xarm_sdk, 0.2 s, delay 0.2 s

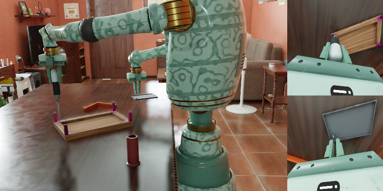R 455 -344 47, -1 1 -100, -77 -64 0, 9. L 635 179 217, 1 -3 -100, -95 -30 0, 32. Base. Camera -227 1250 483, 36 -90 -26, -93 -37 -3
right.set_servo_cartesian([454.8, -344.0, 46.9, 179.7, 0.7, -50.1])
right.set_gripper_position(66)
left.set_servo_cartesian([634.8, 178.9, 216.7, 179.9, -1.6, -72.4])
left.set_gripper_position(247)
base.move(0.0, 0.0, 0.0)

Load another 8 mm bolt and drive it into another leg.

right.set_servo_cartesian([454.7, -344.1, 47.0, 179.7, 0.7, -50.1])
right.set_gripper_position(72)
left.set_servo_cartesian([635.6, 185.2, 213.2, 179.9, -1.6, -72.4])
left.set_gripper_position(174)
base.move(0.0, -0.1, 0.0)
